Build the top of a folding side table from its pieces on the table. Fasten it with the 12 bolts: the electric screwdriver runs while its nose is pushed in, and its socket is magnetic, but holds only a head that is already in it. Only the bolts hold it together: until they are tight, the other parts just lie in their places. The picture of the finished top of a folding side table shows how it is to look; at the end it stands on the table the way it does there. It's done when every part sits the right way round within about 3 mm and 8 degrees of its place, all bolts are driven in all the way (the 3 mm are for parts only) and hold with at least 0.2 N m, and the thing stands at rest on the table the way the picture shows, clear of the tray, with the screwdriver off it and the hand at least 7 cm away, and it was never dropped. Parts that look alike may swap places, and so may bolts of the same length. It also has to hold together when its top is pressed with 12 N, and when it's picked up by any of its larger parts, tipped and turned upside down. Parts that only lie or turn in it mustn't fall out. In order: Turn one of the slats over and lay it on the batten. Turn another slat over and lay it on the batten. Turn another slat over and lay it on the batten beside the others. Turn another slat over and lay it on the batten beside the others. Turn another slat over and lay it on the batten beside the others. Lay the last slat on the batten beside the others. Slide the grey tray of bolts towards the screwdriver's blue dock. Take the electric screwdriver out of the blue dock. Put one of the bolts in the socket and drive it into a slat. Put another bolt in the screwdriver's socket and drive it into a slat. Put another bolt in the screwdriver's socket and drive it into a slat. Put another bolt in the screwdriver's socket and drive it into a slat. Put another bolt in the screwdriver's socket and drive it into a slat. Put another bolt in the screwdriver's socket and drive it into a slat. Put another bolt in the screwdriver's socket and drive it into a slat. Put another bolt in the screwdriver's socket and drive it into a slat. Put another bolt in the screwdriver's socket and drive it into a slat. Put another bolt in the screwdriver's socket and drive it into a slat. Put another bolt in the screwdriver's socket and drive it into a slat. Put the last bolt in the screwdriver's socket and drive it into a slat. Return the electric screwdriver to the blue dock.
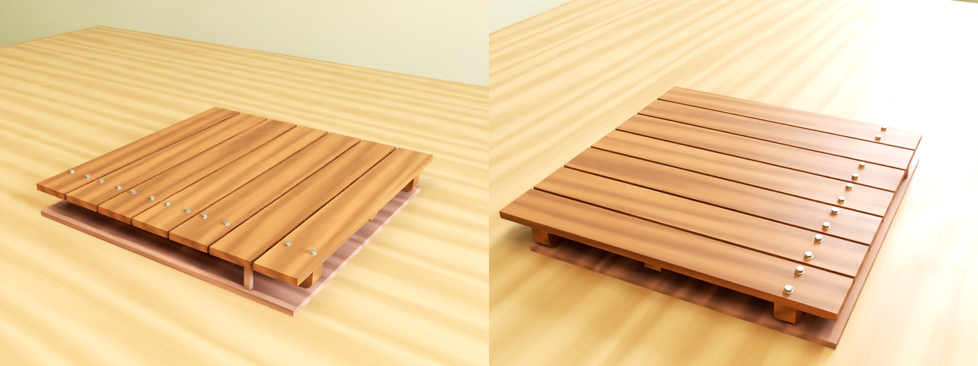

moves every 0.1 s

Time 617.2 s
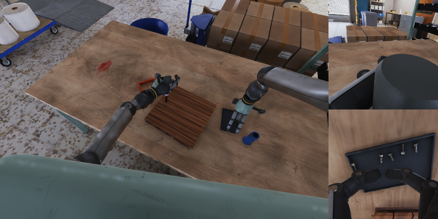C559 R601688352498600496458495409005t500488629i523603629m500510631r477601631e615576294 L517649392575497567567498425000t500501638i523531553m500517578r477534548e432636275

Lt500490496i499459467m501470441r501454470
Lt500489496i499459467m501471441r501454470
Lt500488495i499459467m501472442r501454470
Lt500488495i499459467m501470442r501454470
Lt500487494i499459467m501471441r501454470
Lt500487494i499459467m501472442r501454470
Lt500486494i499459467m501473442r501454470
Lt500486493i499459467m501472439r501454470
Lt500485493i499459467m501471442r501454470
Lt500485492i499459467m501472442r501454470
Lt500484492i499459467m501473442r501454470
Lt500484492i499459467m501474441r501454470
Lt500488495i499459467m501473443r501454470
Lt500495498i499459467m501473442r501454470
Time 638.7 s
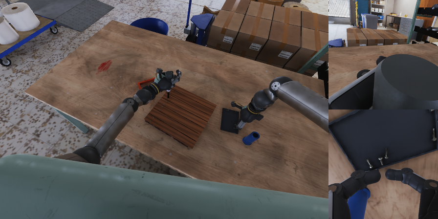C559 R604689341500600500555500584006t500487629i523603629m500511630r477598633e625589276 L519644396574495567567497426000t500499637i523531553m500517578r477534548e432635279

L496498499t500484493i499459467m501471441r502454471
Rr500504496 L497498496t500484492i499459467m501472442r502454471
L501498497t500491496i499459467m501474441r502454471
L503499500t500495498i499459467m501473443r502454471
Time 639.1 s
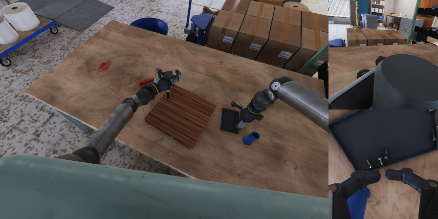C559 R604688341500600500555500584006t500487629i523603629m500511630r477599633e625589276 L518644395574495567567497426000t500498637i523531553m500517578r477534548e431635279

L501500501t500497499i499459467m501473442r502454471
R499499499 L498500500i499459467m501470442r502454471
Rr500504496 Lt500492497i499459467m501471442r502454471
Lt500490496i499459467m501472442r502454471
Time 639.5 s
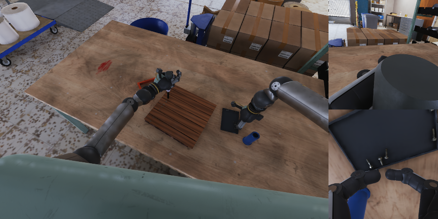C559 R604689341500600500555500584006t500487629i523603629m500511630r477598633e625589276 L518645396574495567567497426000t500501639i523531553m500517578r477534548e432635279

Lt500489495i499459467m501473442r502454471
Lt500488495i499459467m501470442r502454471
Rr500504496 Lt500488494i499459467m501471442r502454471
Lt500487494i499459467m501472443r502454471
Lt500487494i499459467m501472443r502454471
Lt500486494i499459467m502472440r502454471
Rr500504496 Lt500489495i499459467m501471442r502454471
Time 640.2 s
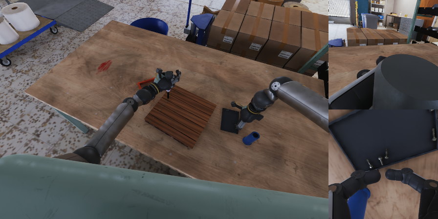C559 R604689341500600500555500584006t500487629i523603629m500511630r477597634e625589276 L518645396574495567567497426000t500498637i523531553m500517578r477534548e432635279

Lt500488495i499459467m501472443r502454471
Lt500488494i499459467m501473442r502454471
Lt500487494i499459467m501471442r502454471
Rr500504496 Li499459467m501471442r502454471
Lt500486494i499459467m501472442r502454471
Lt500486493i499459467m501474441r502454471
Lt500485493i499459467m501471442r502454471
Rr500504496 Li499459467m502473439r502454471
Lt500484493i499459467m501471441r502454471
Lt500492497i499459467m502473439r502454471
